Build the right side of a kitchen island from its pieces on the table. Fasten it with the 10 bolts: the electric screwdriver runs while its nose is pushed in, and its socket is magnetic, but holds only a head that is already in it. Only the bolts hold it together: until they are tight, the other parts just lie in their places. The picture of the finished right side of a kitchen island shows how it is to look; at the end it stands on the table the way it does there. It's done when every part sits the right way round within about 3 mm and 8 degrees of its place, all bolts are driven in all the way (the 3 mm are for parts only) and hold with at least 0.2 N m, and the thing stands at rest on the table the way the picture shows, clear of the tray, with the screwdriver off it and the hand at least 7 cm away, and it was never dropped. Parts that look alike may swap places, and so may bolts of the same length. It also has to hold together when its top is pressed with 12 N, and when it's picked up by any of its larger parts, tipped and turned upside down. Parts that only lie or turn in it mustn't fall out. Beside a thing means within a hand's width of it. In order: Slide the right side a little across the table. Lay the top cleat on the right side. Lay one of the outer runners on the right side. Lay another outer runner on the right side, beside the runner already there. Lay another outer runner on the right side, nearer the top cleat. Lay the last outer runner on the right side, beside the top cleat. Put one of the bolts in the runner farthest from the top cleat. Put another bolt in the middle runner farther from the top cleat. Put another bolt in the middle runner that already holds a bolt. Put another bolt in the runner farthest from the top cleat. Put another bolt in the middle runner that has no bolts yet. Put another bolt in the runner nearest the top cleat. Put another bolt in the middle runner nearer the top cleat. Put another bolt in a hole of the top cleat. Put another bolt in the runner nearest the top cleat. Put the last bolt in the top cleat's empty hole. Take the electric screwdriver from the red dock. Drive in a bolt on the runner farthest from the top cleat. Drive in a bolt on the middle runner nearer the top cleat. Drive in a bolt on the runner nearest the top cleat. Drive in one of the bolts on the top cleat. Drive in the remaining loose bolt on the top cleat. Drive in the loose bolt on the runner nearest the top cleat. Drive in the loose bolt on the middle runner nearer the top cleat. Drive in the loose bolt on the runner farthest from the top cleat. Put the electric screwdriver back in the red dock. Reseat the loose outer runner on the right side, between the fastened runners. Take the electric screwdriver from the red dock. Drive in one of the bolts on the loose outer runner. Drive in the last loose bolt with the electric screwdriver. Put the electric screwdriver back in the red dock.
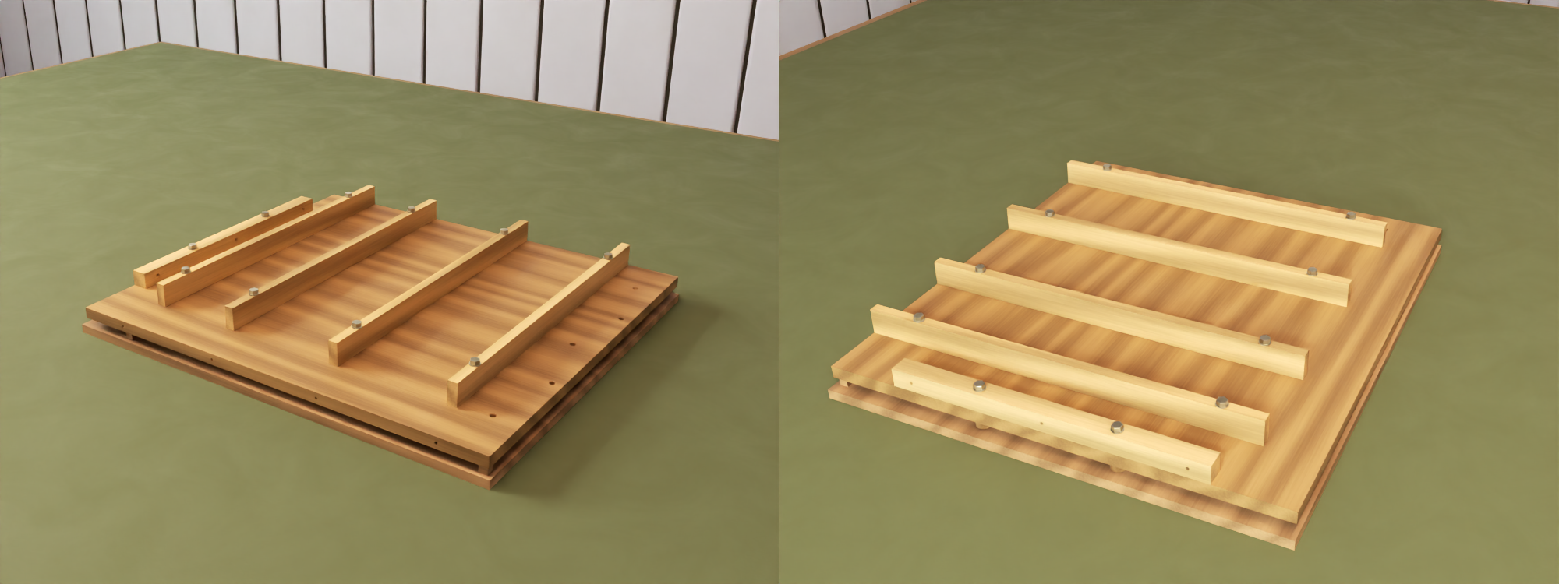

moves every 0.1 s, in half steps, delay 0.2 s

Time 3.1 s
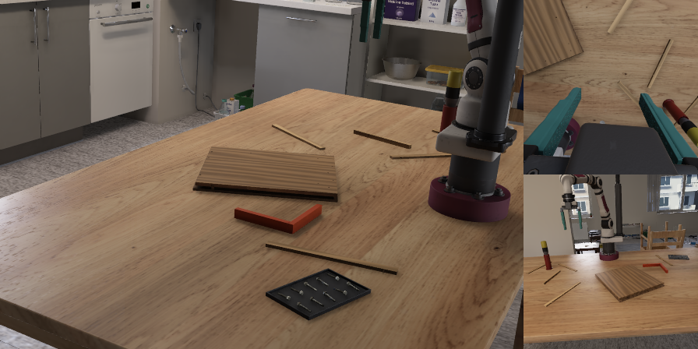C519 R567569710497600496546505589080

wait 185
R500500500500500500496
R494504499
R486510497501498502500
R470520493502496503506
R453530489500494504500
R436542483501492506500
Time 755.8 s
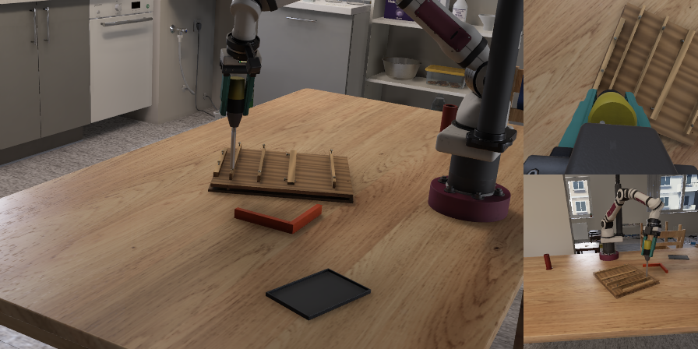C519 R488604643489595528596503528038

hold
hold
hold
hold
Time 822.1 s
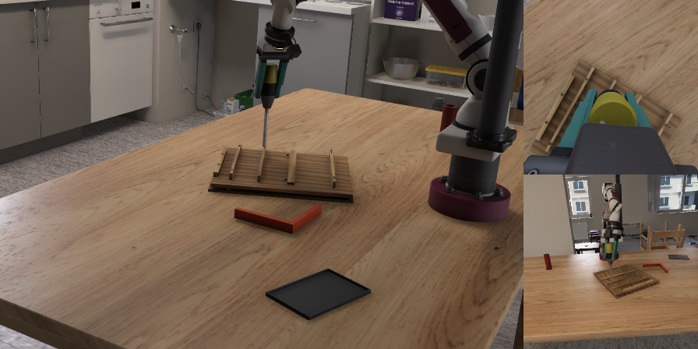C519 R505603689485595526591504541038

hold
hold
R500506500
hold
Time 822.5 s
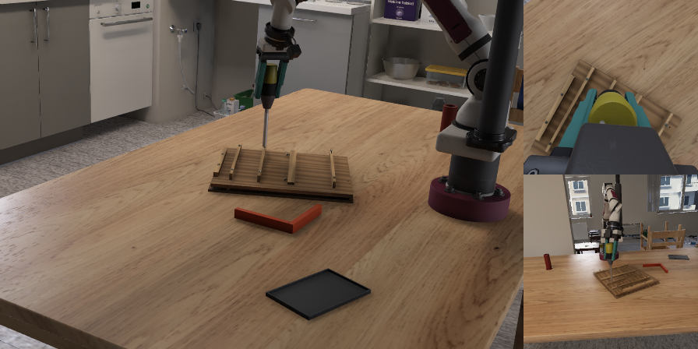C519 R505604689485595526591504541038

hold
hold
hold
R500506500
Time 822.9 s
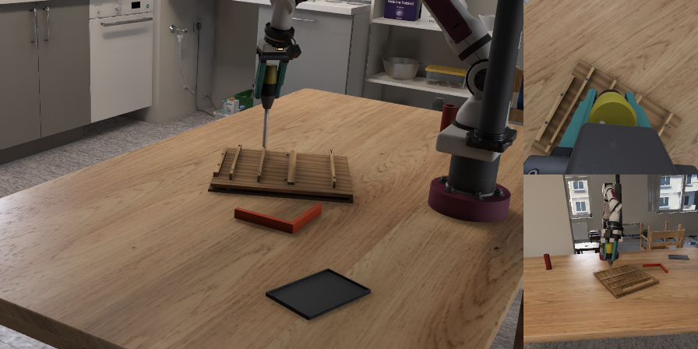C519 R505604689485595526591504541038

hold
hold
R502506499
hold
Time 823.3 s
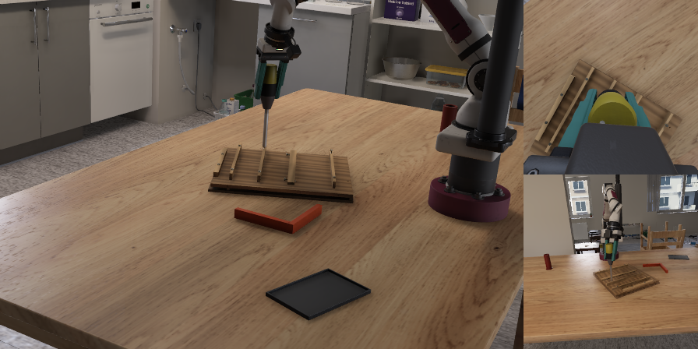C519 R505604689485595526591504541038

hold
hold
hold
hold
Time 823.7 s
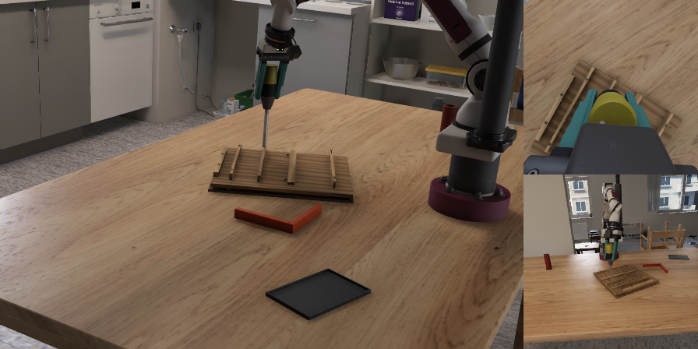C519 R505604689484595526591504541038

R500506500
hold
hold
hold
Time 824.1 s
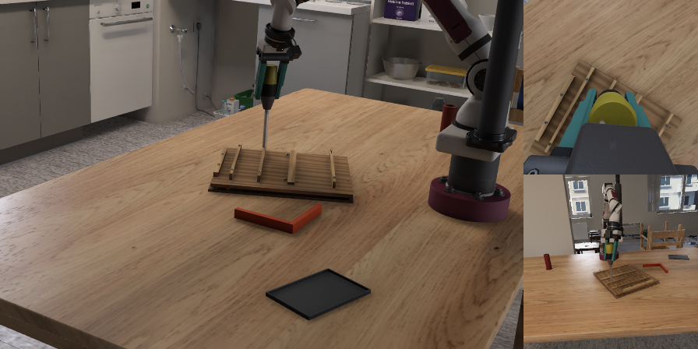C519 R505604689485595526591504541038

hold
hold
hold
hold
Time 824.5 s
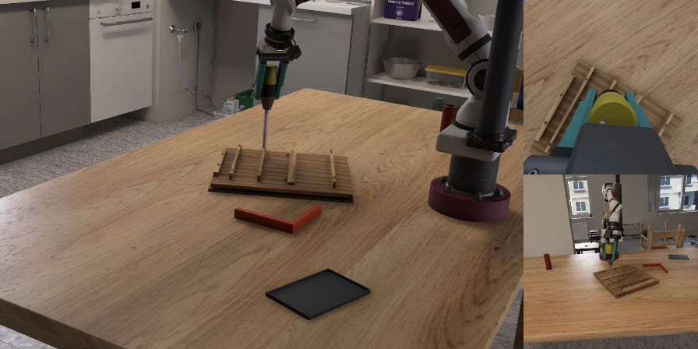C519 R505604689485595526591504541038

R500506500
hold
hold
hold
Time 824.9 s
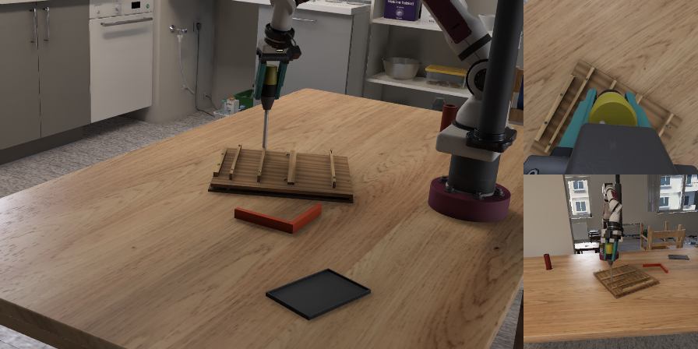C519 R505604689485595526591504541038

R502506499
hold
hold
R501506502
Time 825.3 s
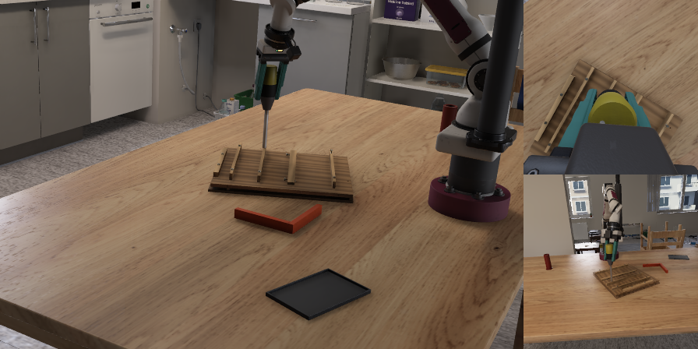C519 R505605689484595526591504541038

hold
hold
hold
hold
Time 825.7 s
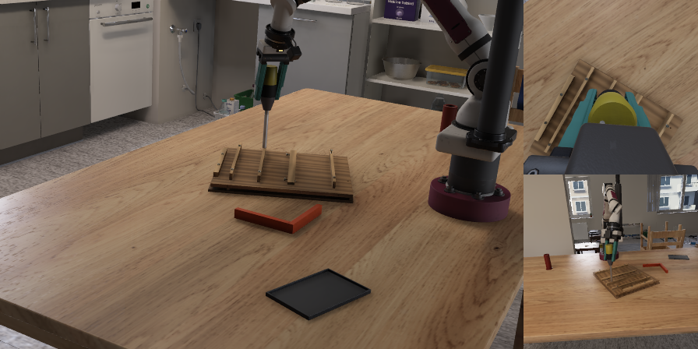C519 R505605689484595525591504541038

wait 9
R500504500502498499500
R500502500502496499500
R500500500500494500500
R500498500
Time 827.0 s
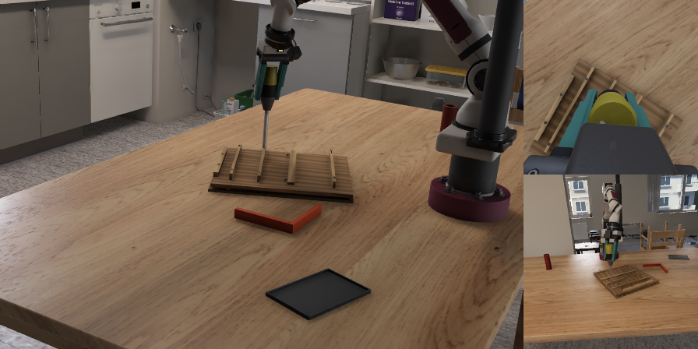C519 R505604689484595526591504542038

R500496500500496500500
R500492500
R500486500
R503478501
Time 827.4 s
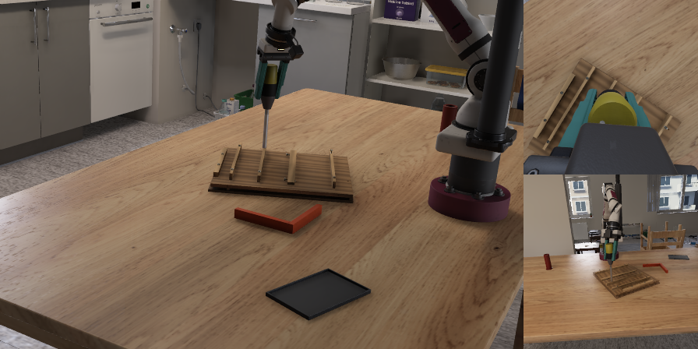C519 R505604689483595525589504544038

R507474500
R519474500502502499500
R537474498502504499500
R560478498500506500500
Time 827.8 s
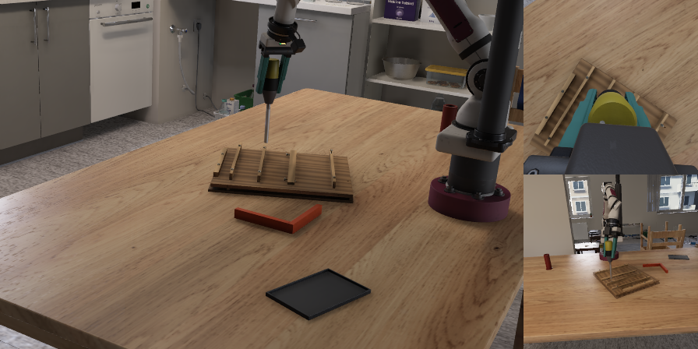C519 R507599689483595525590504544038

R581484497499508498500
R598488495499510498500
R606492493499510498500
R606496493499510498500
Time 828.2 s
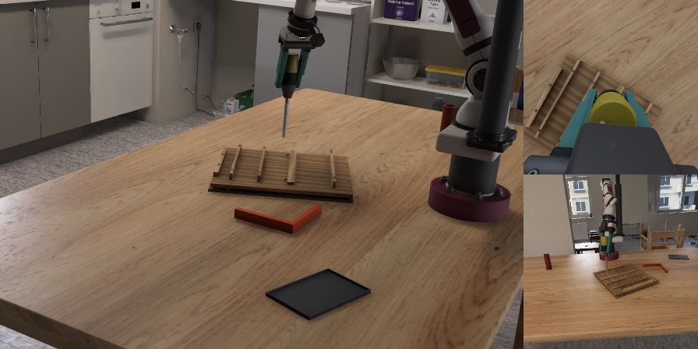C519 R523596689484595526592504540038

R599498493500510496500
R581502494500510496500
R558506495
R536508497499504498500
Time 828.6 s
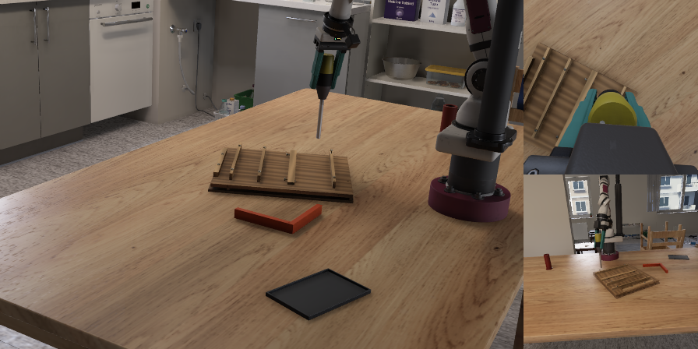C519 R542595688486595527594504534038

R518506498
R506504499
hold
hold
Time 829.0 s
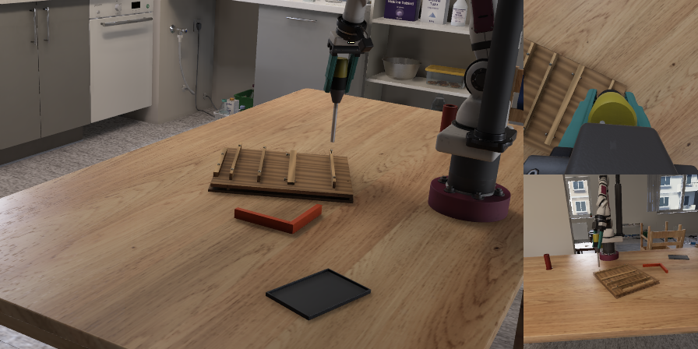C519 R547597687487595527595504532038

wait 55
R499502498
R498506497
R498510497
R499510498
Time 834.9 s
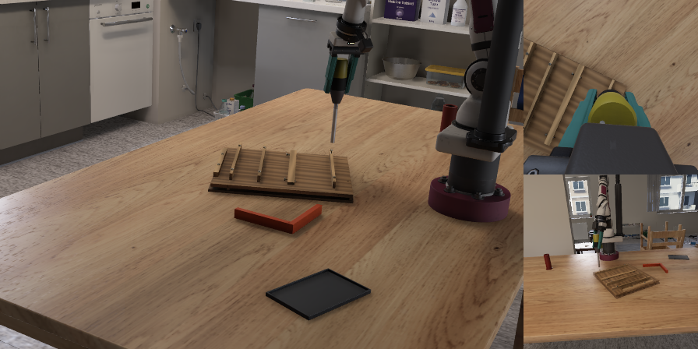C519 R547598687487595527595504532038

R499510498
R500508500
R502508499
R502506499
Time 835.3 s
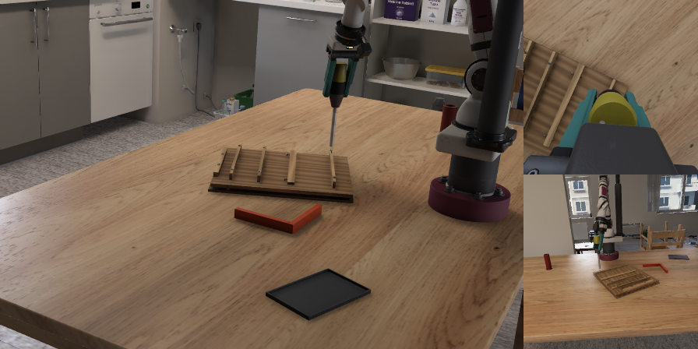C519 R547600687487595527595504532038

R500506500
R500504500
R503502501
R503502501
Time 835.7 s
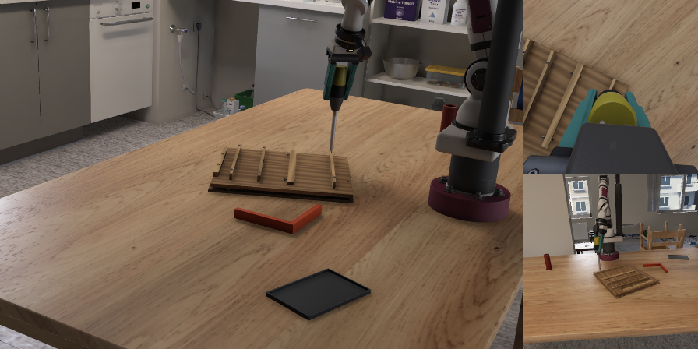C519 R547602687487595527595503532038

R503502501
R502504499
R502506499
R500506500
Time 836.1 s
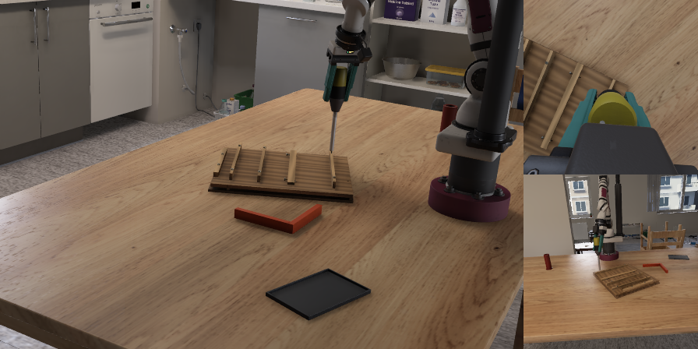C519 R547602687487595527595504532038

R500506500
R502506499
hold
hold
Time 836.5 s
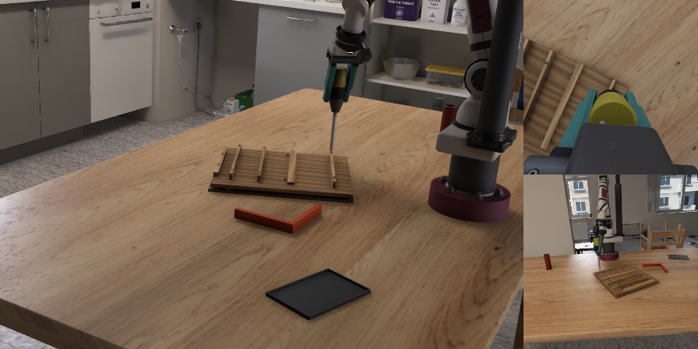C519 R547603687487595527595504532038

hold
hold
hold
R500506500
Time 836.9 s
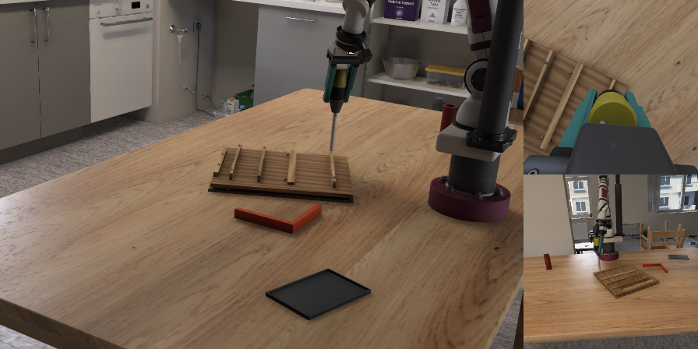C519 R547603687487595527595504532038

R500506500
hold
hold
hold
